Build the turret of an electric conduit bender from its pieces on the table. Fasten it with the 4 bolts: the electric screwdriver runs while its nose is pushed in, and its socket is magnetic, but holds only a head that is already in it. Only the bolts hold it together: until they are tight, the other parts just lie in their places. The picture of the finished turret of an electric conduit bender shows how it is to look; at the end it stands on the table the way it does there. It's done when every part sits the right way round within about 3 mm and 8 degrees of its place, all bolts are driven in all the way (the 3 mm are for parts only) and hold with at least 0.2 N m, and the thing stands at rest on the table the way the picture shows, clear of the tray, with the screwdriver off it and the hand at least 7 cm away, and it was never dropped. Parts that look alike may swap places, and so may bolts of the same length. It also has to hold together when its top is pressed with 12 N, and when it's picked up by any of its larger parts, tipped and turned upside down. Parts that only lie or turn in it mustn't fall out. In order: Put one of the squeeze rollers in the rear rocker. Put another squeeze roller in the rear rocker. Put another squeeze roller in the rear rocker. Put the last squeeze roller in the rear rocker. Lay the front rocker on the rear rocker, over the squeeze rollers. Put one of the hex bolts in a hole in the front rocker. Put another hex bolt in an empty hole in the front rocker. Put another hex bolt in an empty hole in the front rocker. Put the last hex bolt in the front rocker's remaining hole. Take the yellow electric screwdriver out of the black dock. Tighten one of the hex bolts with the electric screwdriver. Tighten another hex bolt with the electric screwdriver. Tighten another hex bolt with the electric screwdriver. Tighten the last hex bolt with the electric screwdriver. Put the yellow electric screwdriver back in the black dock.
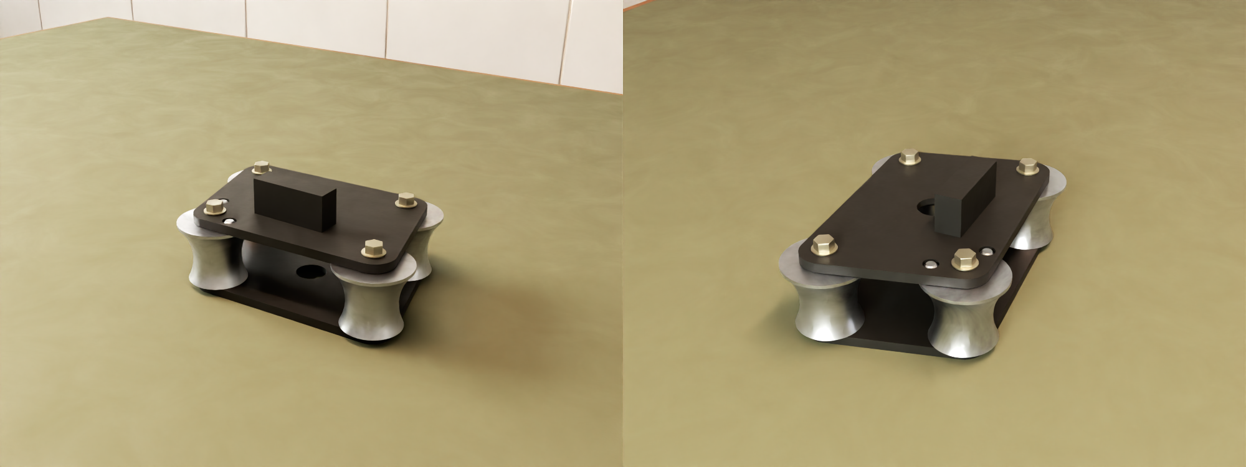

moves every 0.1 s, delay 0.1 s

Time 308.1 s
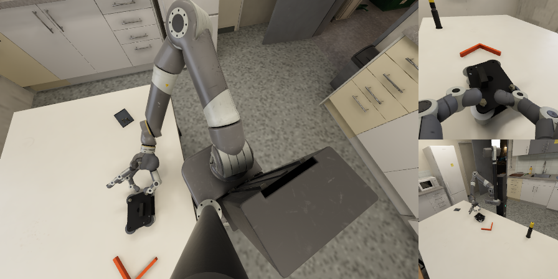C568 R426666253479539410403500523018t500478658i530625657m500519661r470625657e489564354 E470568

R473492536509518497500
R471500541509519496500
R471503541510520496500
R471503540510520495500
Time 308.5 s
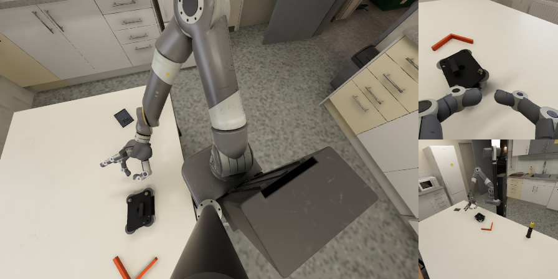C568 R414663270460553425412500547018t500478658i530625657m500519661r470625657e499549345 E470568

R471503540509520494500
R471504541509521493500
R472504542510521492500
R473504542509522491500
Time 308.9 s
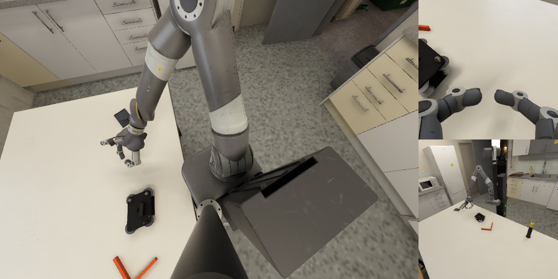C568 R400666289446566448430500572018t500478658i530625657m500519661r470625657e499541336 E470568

R475504541508522491500
R478503538508520491500
R481502535507519491500
R483502532506519491500e480494471
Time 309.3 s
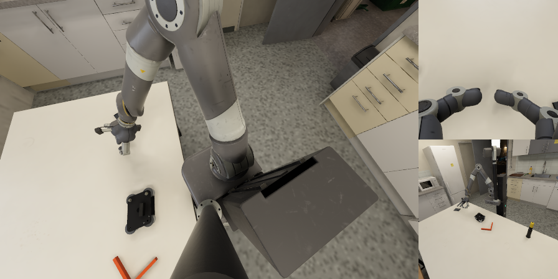C568 R390668307444578473456500590018t500478658i530625657m500519661r470625657e493536323 E470568

R485502531505518491500e480497474
R486502531504517491500e478499474
R487503530503517490500e476502474
R489504532503519489500e474505476
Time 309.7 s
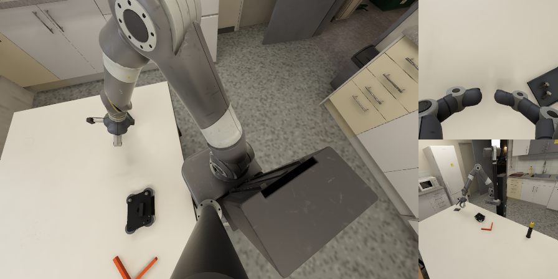C568 R384669322451587491481500598018t500478658i530625657m500519661r470625657e484534312 E470568

R489504534503520488500e472508480
R489505538501522487500
R489506543500525485500
R489507544499525485500
